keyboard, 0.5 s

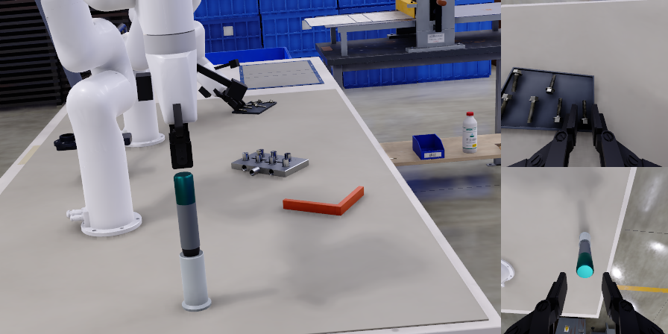R -131 323 1149, 0 100 0, 12 0 -99, 50. L -89 555 2471, 66 66 -35, -37 -13 -92, 20. Camera 588, -2 30 95, 100 7 0

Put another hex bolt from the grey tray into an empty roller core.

L> x20
